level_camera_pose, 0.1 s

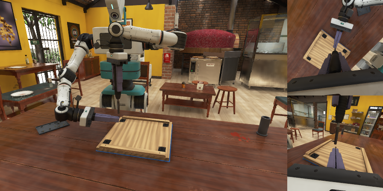R -134 365 721, 97 19 15, 15 0 -99, 2. L -122 201 728, 0 100 0, -55 0 84, 30. Base. Camera 440, 0 31 95, 100 -1 0
R466591430597519515515500401002 L469550432500600500445500584030 B500500500

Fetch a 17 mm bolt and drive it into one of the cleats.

R467591430597519515515500401000 L469551432500600499445500584001
